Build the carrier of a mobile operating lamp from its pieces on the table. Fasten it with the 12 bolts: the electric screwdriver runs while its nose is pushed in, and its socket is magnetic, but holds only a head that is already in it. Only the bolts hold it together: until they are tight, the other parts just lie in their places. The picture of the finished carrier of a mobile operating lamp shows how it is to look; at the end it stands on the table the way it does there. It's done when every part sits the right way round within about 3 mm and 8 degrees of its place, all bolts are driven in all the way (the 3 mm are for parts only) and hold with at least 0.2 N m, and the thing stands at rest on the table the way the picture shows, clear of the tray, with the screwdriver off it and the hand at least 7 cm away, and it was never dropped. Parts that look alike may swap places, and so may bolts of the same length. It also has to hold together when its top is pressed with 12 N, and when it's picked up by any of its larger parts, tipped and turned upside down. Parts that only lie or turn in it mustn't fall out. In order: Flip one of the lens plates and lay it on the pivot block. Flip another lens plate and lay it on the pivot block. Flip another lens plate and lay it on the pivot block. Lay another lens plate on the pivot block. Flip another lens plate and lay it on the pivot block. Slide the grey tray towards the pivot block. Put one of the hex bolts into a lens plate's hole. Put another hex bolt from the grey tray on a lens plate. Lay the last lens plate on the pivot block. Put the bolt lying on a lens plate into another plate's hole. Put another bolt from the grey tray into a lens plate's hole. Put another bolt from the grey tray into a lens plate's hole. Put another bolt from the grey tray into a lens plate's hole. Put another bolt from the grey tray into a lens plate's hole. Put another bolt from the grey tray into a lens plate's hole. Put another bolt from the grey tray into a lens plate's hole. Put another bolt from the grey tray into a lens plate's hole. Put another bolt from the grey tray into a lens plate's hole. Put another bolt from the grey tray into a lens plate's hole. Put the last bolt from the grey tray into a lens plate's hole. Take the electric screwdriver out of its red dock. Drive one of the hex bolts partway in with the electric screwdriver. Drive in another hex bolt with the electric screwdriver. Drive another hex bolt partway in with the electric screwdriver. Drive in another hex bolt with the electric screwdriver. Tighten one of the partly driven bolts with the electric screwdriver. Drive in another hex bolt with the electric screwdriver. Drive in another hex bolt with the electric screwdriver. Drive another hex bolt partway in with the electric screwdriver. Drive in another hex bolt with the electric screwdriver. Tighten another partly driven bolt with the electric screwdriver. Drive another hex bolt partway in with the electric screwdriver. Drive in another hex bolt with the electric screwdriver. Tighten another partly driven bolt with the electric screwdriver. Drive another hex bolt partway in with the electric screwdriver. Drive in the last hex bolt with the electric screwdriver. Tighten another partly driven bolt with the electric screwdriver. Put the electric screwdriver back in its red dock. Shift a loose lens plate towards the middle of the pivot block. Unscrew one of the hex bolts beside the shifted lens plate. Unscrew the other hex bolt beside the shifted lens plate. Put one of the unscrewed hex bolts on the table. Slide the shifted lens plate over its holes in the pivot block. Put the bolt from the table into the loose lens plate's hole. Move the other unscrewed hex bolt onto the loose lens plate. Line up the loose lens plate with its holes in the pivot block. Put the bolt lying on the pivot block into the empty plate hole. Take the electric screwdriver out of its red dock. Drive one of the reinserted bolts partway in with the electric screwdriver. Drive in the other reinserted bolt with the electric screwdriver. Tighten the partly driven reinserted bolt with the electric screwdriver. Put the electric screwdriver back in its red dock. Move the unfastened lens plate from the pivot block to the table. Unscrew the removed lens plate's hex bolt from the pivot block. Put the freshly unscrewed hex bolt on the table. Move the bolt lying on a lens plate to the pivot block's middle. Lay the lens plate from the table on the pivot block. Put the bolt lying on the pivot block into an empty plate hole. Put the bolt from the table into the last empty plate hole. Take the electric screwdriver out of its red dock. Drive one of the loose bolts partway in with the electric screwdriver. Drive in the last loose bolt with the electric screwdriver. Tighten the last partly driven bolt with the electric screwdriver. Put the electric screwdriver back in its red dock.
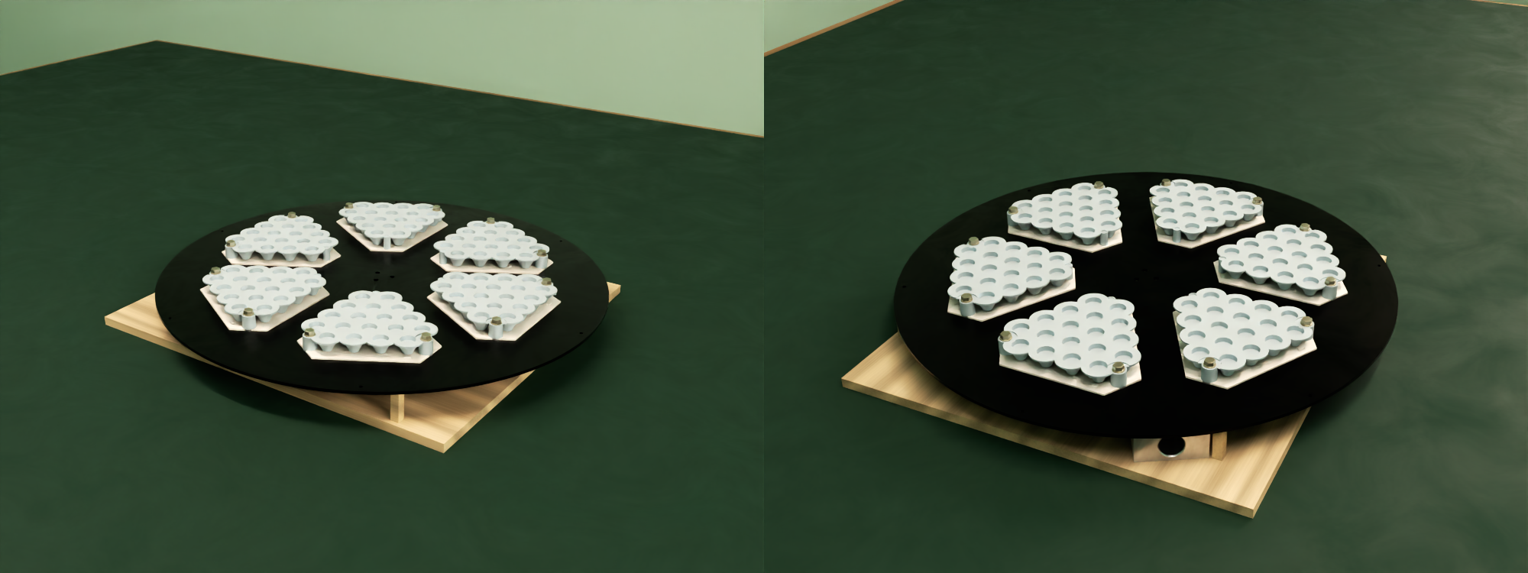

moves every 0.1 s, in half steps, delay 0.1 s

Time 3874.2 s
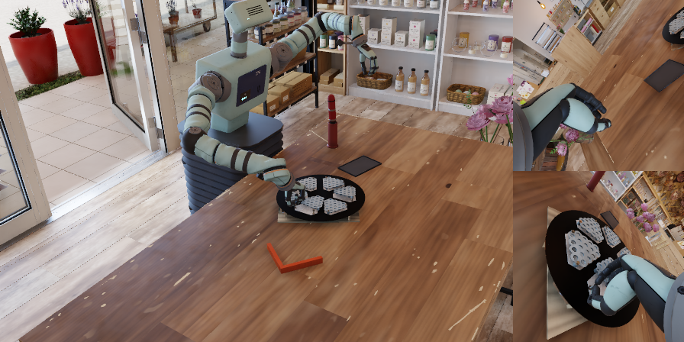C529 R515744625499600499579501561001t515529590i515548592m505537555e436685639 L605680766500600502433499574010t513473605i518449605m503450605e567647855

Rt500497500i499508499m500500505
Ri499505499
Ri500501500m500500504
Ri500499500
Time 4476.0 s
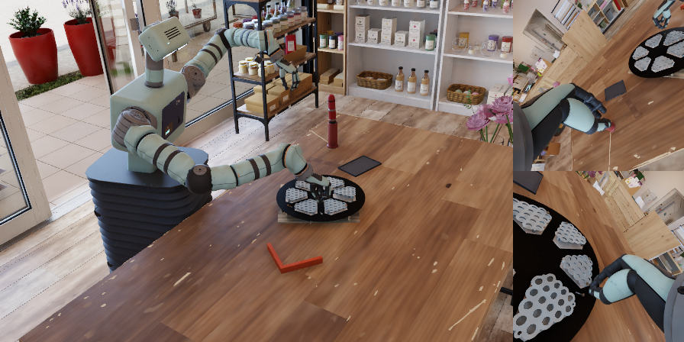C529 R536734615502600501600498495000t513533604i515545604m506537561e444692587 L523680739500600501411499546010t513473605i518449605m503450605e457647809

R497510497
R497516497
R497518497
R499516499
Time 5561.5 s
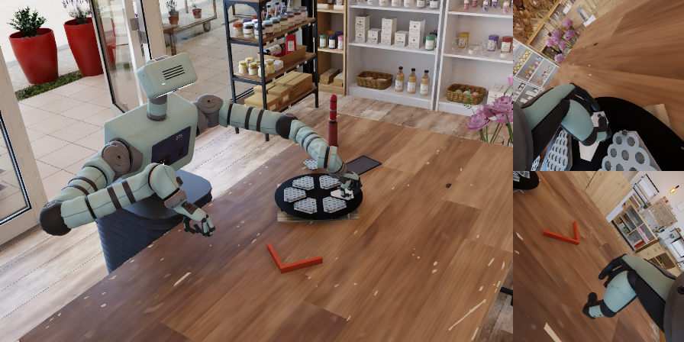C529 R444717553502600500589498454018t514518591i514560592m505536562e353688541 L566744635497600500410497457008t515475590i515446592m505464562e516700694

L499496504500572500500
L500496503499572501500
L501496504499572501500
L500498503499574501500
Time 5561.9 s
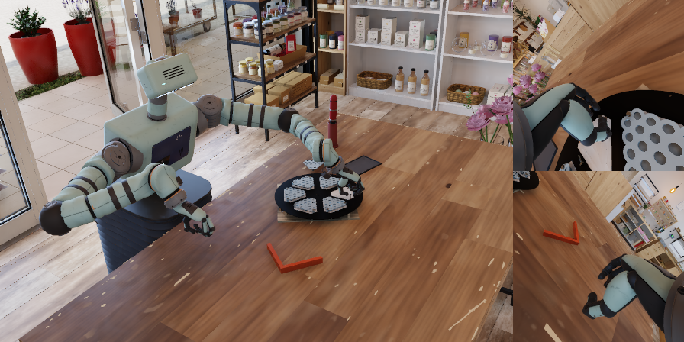C529 R444717553502600500589498454018t514518591i514560592m505536562e353688541 L566744635497600502401497512008t515475590i515446592m505464562e517700708

L501496501497574500500
L501496501497572500500
L500498503499572501500
L499498501499572501500
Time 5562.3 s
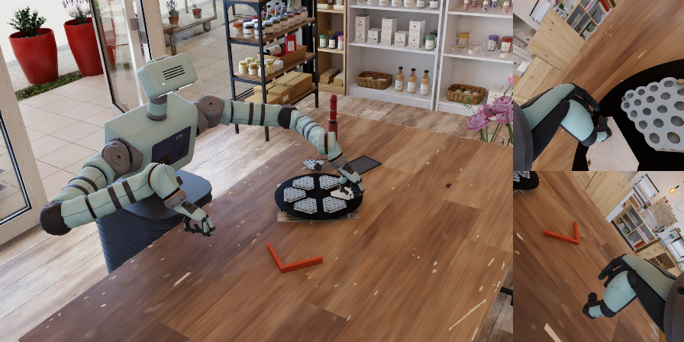C529 R444717553502600500589498454018t514518591i514560592m505536562e353688541 L567744634498600504422496563008t515475590i515446592m505464562e517701716

L499494501499572501500
L499496504499572501500
L500498503499570501500
L499498501500558500500
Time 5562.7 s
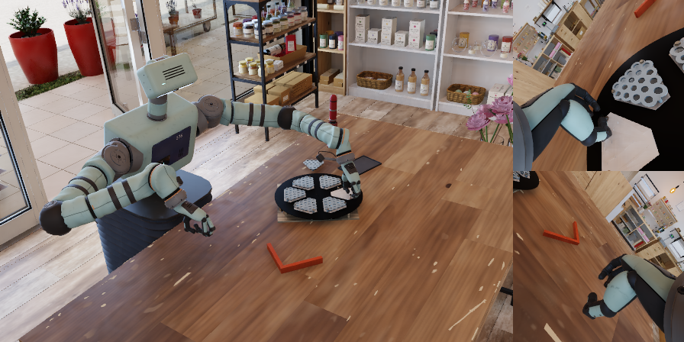C529 R444717553502600500589498454018t514518591i514560592m505536562e353688541 L567744633499600504467496594008t515475590i515446592m505464562e517703715

L497496500499542499500
L497496500499522499500
L497498503500506500500
hold
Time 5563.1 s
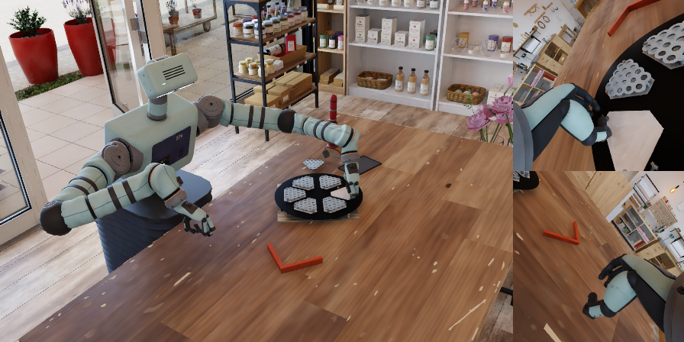C529 R444717553502600500589498454018t514518591i514560592m505536562e353688541 L566744633500600503486497599008t515475590i515446592m505464562e517704712

L499496501
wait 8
Lt500498500i500503500
Lt500496500i500505500
L499496504
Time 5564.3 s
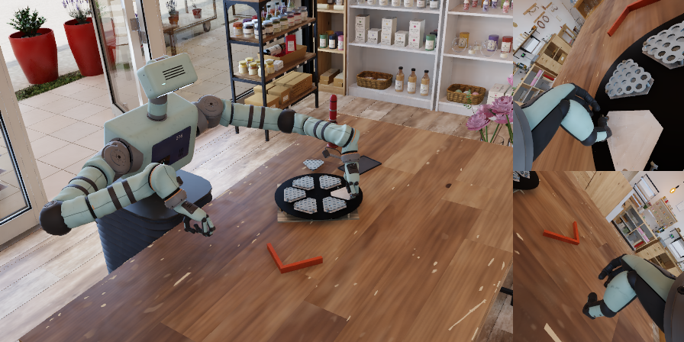C529 R444717553502600500589498454018t514518591i514560592m505536562e353688541 L566744633500600503486497599006t515474590i515447592m505464562e517704712

Li501505500
Li501505500
Lt500498500i501505500
Lt500497500i500505500
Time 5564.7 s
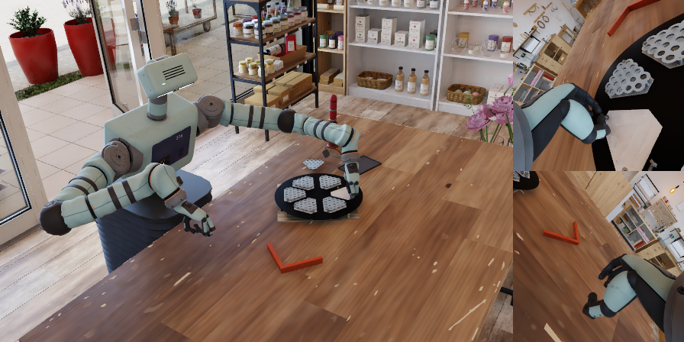C529 R444717553502600500589498454018t514518591i514560592m505536562e353688541 L567744633500600503486497599000t515471590i516453592m505464562e517704712

Lt500497500
Lt500496500i500500499
L497498503t500500499i500502499
L497500503t501498498i501504498m500500498
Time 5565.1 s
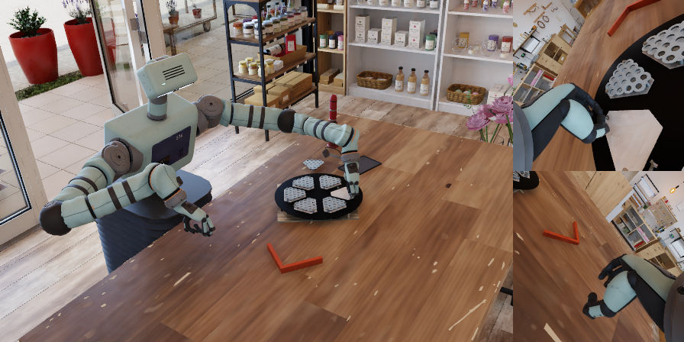C529 R444717553502600500589498454018t514518591i514560592m505536562e353688541 L566744633500600504486497599000t515469591i516455592m505464562e517704712

Lt501498498i501505498m500500497
L499498501500498500500
L499498501500490500500m500500497
L499496504500478500500t500496498m500500497
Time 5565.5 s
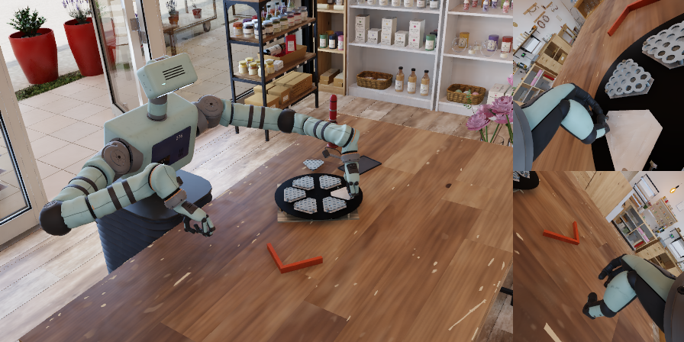C529 R444717553502600500589498454018t514518591i514560592m505536562e353688541 L567744633500600503484497599000t515470590i516456592m505463560e516704712

L499496504500462500500
L499496504500452500500m500500497
L499496504500448500500
L499498504500446500500m500500498
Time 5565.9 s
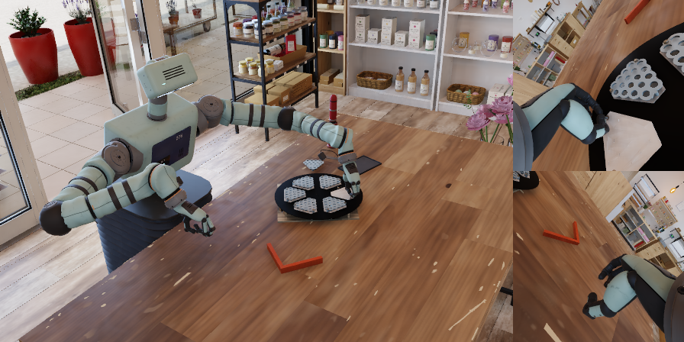C529 R444717553502600500589498454018t514518591i514560592m505536562e353688541 L567744634499600504455496589000t514469590i516455592m505463556e517702717

L499498504499448499500m500499498
L497496503499448499500
L497496503500446500500
L497498503500446500500t501497499
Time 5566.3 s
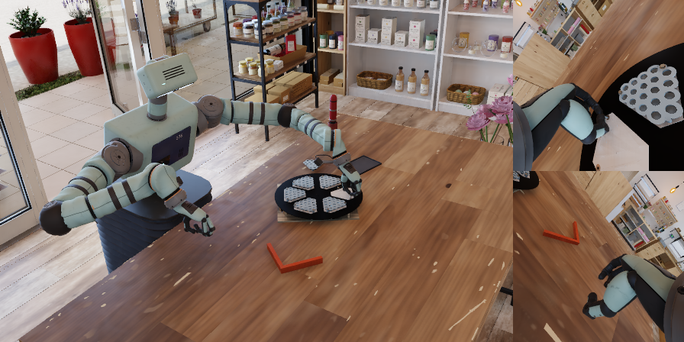C529 R444717553502600500589498454018t514518591i514560592m505536562e353688541 L567744635498600502423497564000t514469590i516455592m505462554e517700717

L497498500500448500500
L497498500501448499500
L496498501501448499500
L496496501500446500500e503494460
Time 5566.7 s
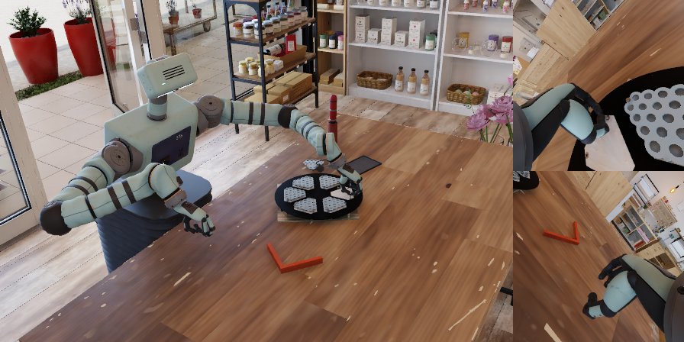C529 R444717553502600500589498454018t514518591i514560592m505536562e353688541 L567744636498600501404497529000t515469590i516456592m505462554e517700712

L496496501501446501500
L496498499501448501500
L494498500500448500500
L496498501501448499500
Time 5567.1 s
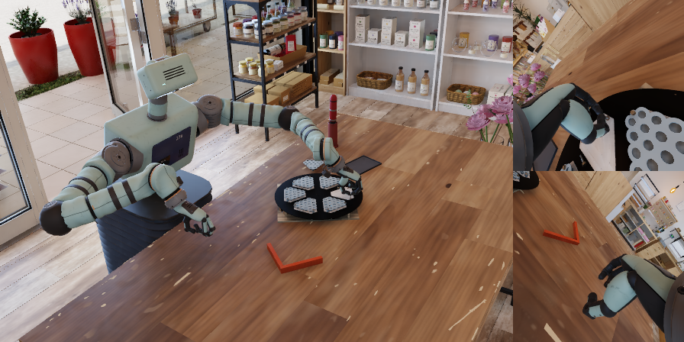C529 R444717553502600500589498454018t514518591i514560592m505536562e353688541 L567744636497600500401497488000t515469591i516456592m505462554e518699703

L496498501503446500500
L496498501501446501500
L497498500500448500500
L497498500500450500500
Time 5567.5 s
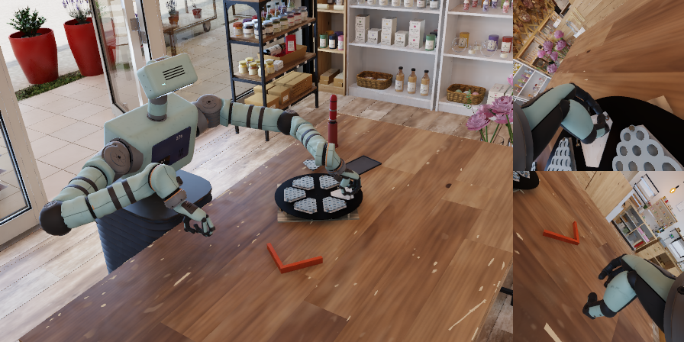C529 R444717553502600500589498454018t514518591i514560592m505536562e353688541 L566744637497600499414497449000t515469591i516456592m505462554e516699693

L497496500500458500500
L497496500501470501500t501496498
L497496500503484500500
hold
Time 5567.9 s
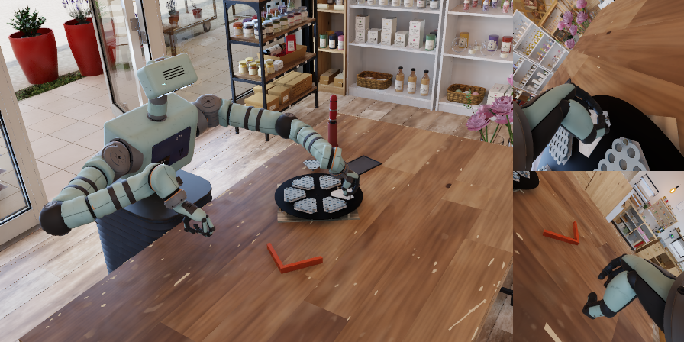C529 R444717553502600500589498454018t514518591i514560592m505536562e353688541 L565744637497600498431497428000t515469591i516456592m505462554e514698685

L497498503500500500500
hold
hold
hold
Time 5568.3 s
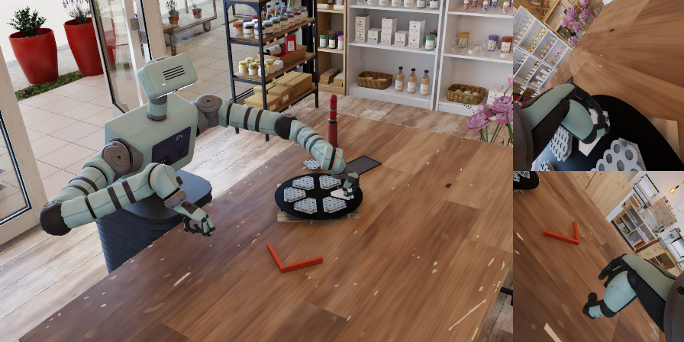C529 R444717553502600500589498454018t514518591i514560592m505536562e353688541 L565744637498600499432497427000t515469591i516456592m505462554e514698685

hold
Lt500497498i500503498
Lt500499500i500501500
Lt500501500i500499500
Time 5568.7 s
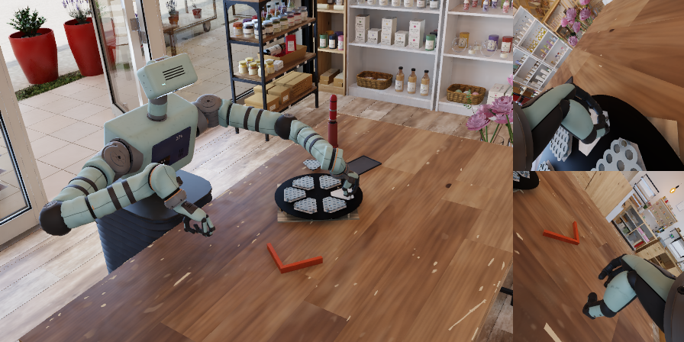C529 R444717553502600500589498454018t514518591i514560592m505536562e353688541 L565744637498600499432497427000t515470591i516456592m505462554e514698685

L497496503t500502500i500498500
Lt500503500i500497500
L497496503t500504500i499494500m500500501
Lt500505500i499492500m500501504
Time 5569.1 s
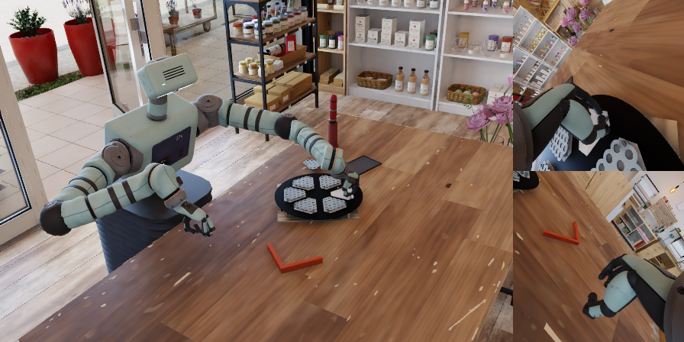C529 R444717553502600500589498454018t514518591i514560592m505536562e353688541 L565744637498600499432497427001t515472591i516453592m505462554e514698685

Lt500503500m500500505
Lm500500505
Lm500500505
hold
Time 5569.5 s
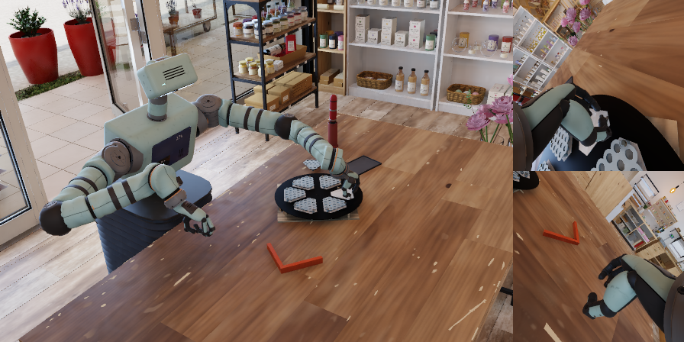C529 R444717553502600500589498454018t514518591i514560592m505536562e353688541 L565744637498600499432497427008t515475591i515446592m505463559e514698685

hold
hold
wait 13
L497496503500504500500
L497496503500518500500
